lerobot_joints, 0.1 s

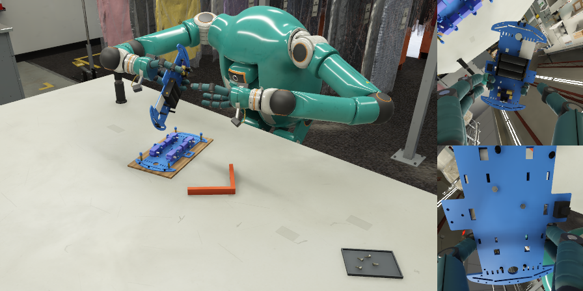R joints 99 44 -49 75 148 -70 149, 514 71 258, -41 90 -17, -54 -39 -75, 73, tips 0 -47 145, 12 43 145, -12 43 145. L joints 37 75 -5 120 -35 27 -16, 511 154 229, 41 -91 0, 70 32 64, 91, tips 0 55 145, 12 -53 147, -12 -53 147. Torso joints 356. Base. Camera 1278 932 651, -64 -60 -48, -68 73 0
{"right_j1.pos": 98.8, "right_j2.pos": 43.9, "right_j3.pos": -49.1, "right_j4.pos": 75.2, "right_j5.pos": 148.4, "right_j6.pos": -70.0, "right_j7.pos": 148.8, "right_grip.pos": 58, "right_thumb_x.pos": 0.0, "right_thumb_y.pos": -47.1, "right_thumb_z.pos": 144.7, "right_index_x.pos": 11.5, "right_index_y.pos": 42.7, "right_index_z.pos": 145.4, "right_middle_x.pos": -11.5, "right_middle_y.pos": 42.6, "right_middle_z.pos": 145.3, "left_j1.pos": 37.1, "left_j2.pos": 74.8, "left_j3.pos": -4.8, "left_j4.pos": 119.7, "left_j5.pos": -35.3, "left_j6.pos": 26.8, "left_j7.pos": -16.5, "left_grip.pos": 72, "left_thumb_x.pos": 0.0, "left_thumb_y.pos": 54.9, "left_thumb_z.pos": 145.4, "left_index_x.pos": 11.5, "left_index_y.pos": -53.4, "left_index_z.pos": 146.6, "left_middle_x.pos": -11.5, "left_middle_y.pos": -53.4, "left_middle_z.pos": 147.0, "t1.pos": 355.7, "forward.pos": 0.0, "left.pos": 0.0, "turn_left.pos": 0.0}

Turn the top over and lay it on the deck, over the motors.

{"right_j1.pos": 97.9, "right_j2.pos": 42.8, "right_j3.pos": -49.2, "right_j4.pos": 77.7, "right_j5.pos": 151.1, "right_j6.pos": -65.3, "right_j7.pos": 155.8, "right_grip.pos": 46, "right_thumb_x.pos": 0.0, "right_thumb_y.pos": -20.3, "right_thumb_z.pos": 141.9, "right_index_x.pos": 11.5, "right_index_y.pos": 20.1, "right_index_z.pos": 143.2, "right_middle_x.pos": -11.5, "right_middle_y.pos": 19.1, "right_middle_z.pos": 142.4, "left_j1.pos": 37.1, "left_j2.pos": 74.8, "left_j3.pos": -4.8, "left_j4.pos": 119.7, "left_j5.pos": -35.3, "left_j6.pos": 26.8, "left_j7.pos": -16.5, "left_grip.pos": 73, "left_thumb_x.pos": 0.0, "left_thumb_y.pos": 54.8, "left_thumb_z.pos": 145.3, "left_index_x.pos": 11.5, "left_index_y.pos": -53.5, "left_index_z.pos": 146.5, "left_middle_x.pos": -11.5, "left_middle_y.pos": -53.5, "left_middle_z.pos": 147.0, "t1.pos": 355.7, "forward.pos": 0.0, "left.pos": -0.1, "turn_left.pos": 0.0}
